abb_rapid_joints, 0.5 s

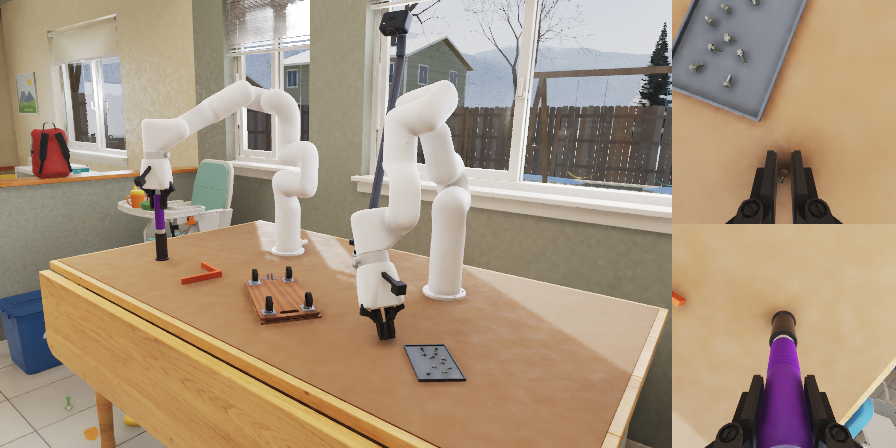R joints 6 -1 -40 121 -1 60 -59, 436 -590 210, 0 0 -100, 42 -91 0, 32. L joints 72 16 -72 154 -42 13 107, 437 372 30, 20 40 -90, 90 -44 0, 11. Camera 1305 929 500, -76 -62 -21, -64 77 2
T_ROB_R: MoveAbsJ [6.0,-1.4,-40.3,121.3,-1.1,60.0,-58.8], vmax, fine, tool0;
T_ROB_R: g_MoveTo 31.6;
T_ROB_L: MoveAbsJ [72.5,16.0,-71.6,154.1,-41.8,13.3,107.3], vmax, fine, tool0;
T_ROB_L: g_MoveTo 11.2;

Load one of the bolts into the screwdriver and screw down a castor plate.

T_ROB_R: MoveAbsJ [6.0,-1.5,-40.3,121.4,-1.2,59.9,-58.7], vmax, fine, tool0;
T_ROB_R: g_MoveTo 0.0;
T_ROB_L: MoveAbsJ [49.9,5.3,-53.8,155.8,-21.4,13.3,67.7], vmax, fine, tool0;
